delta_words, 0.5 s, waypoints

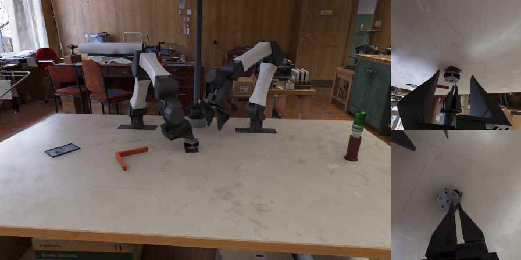R -18 404 1024, 30 92 26, 55 5 -83, 11. L 84 394 1122, -42 85 -32, 59 -2 -81, 68. Camera 476, 0 35 94, 100 0 0

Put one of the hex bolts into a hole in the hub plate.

R right 1 down 4 away 1 tipaway 0 close 3 L tipaway 0 open 1
